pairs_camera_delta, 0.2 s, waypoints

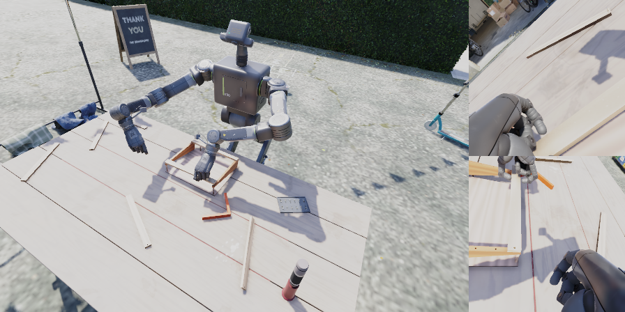R -467 -35 1273, 7 57 82, 50 69 -52, 28, tips 17 17 107, 16 76 108, 6 44 74, -10 40 66, -21 39 60. L -158 110 1211, -3 77 63, 51 -53 67, 17, tips 17 -24 107, 18 -67 108, 6 -44 70, -10 -41 63, -22 -39 57. Base. Camera 948, 5 -76 -65

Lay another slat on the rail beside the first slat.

R: grip=-1 index index_x=+0 index_y=+0 index_z=+0 middle middle_x=+0 middle_y=+0 middle_z=+0 ring ring_x=+0 ring_y=+0 ring_z=+0 little little_x=+0 little_y=+0 little_z=+0 | L: position x=+3 y=+3 z=-3 rotation rx=+0.0 ry=+0.0 rz=-0.1 grip=-1 thumb thumb_x=+0 thumb_y=+0 thumb_z=+0 index index_x=+0 index_y=+0 index_z=+0 middle middle_x=+0 middle_y=+0 middle_z=+0 ring ring_x=+0 ring_y=+0 ring_z=+0 little little_x=+0 little_y=+0 little_z=-1 | base forward=+0 left=+0 turn_left=+0.0
